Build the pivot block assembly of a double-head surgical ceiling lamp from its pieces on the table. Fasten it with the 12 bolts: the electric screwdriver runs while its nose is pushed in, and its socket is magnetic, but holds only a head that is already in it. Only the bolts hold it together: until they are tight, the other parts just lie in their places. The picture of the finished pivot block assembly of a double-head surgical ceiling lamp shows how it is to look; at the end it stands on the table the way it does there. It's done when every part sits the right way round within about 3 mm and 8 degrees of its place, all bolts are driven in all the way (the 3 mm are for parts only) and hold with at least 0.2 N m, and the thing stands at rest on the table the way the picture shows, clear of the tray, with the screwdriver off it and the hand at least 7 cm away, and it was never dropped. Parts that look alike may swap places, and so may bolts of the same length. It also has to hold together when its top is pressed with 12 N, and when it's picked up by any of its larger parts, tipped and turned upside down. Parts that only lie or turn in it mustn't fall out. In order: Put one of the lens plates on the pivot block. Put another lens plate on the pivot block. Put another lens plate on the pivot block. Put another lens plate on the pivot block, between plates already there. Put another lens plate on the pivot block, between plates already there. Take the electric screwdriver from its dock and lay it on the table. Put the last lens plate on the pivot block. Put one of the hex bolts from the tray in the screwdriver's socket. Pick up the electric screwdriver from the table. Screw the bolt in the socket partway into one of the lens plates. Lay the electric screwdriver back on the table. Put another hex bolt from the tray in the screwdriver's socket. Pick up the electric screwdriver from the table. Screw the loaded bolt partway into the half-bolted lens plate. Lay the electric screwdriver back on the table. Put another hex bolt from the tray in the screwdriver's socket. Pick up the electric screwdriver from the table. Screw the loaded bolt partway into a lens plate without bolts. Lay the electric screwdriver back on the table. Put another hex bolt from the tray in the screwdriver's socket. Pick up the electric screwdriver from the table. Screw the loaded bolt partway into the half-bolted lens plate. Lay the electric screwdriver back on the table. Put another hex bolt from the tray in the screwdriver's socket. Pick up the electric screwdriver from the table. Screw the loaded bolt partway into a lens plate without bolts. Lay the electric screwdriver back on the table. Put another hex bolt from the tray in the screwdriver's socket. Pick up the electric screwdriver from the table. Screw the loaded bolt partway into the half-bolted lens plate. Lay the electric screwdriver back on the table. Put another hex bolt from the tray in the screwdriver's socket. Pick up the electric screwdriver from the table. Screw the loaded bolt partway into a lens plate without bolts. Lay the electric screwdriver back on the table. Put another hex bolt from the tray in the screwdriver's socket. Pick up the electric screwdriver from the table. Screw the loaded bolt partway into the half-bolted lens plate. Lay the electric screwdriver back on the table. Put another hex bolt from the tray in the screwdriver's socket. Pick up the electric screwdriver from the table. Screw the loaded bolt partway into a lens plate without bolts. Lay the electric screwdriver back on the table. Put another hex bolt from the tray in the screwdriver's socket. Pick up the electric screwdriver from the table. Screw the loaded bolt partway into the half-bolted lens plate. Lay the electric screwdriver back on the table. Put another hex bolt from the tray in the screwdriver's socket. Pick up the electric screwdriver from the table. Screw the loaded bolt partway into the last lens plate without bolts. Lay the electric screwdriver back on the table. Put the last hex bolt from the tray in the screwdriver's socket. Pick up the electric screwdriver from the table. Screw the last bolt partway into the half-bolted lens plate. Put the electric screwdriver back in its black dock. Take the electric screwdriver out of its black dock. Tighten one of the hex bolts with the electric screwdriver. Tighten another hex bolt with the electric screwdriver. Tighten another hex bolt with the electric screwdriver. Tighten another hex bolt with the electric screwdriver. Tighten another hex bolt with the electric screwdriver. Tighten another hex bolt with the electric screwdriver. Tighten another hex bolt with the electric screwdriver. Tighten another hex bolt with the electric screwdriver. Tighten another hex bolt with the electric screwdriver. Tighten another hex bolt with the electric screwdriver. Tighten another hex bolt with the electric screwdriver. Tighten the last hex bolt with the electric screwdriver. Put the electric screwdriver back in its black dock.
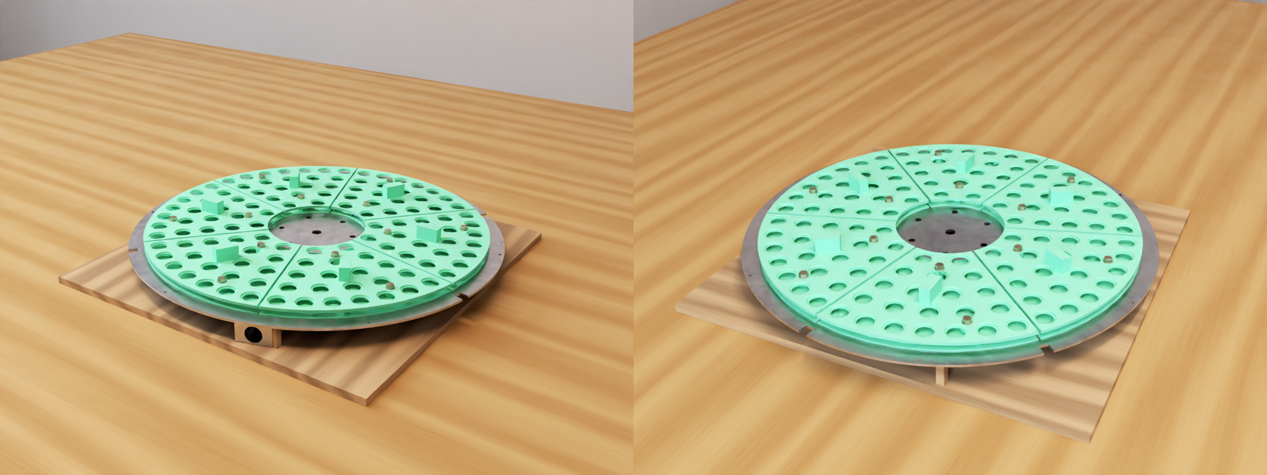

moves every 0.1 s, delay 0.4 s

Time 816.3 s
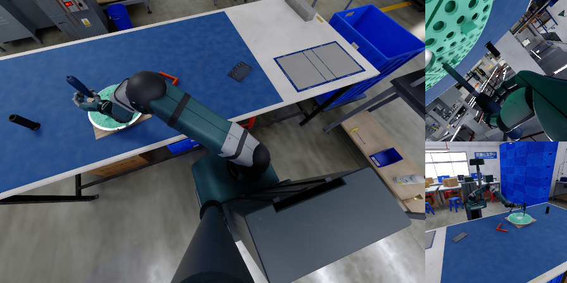C569 R353632365451495587413501451024t515528624i521567625m504567624e462568308

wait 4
Ri500484495
hold
hold
R500503500
R500506500
R500507500e500508500
Rt502523492
Rm500492497
R501503500
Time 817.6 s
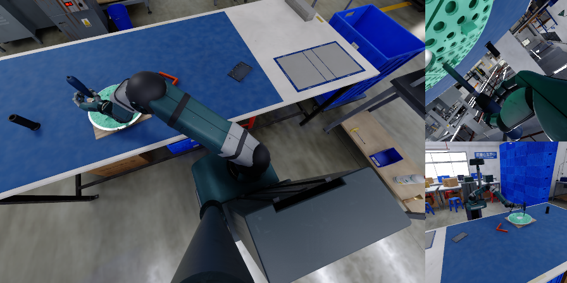C569 R353632365451495587413501451024t515528624i521567625m504567624e462568308

hold
Rt503524492
hold
hold
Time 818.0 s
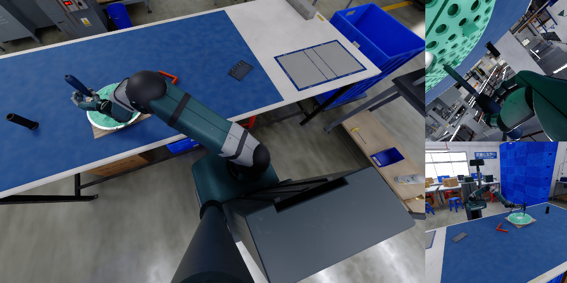C569 R353630365451494587413501451024t514528624i521567625m504567624e462567308

hold
hold
hold
hold
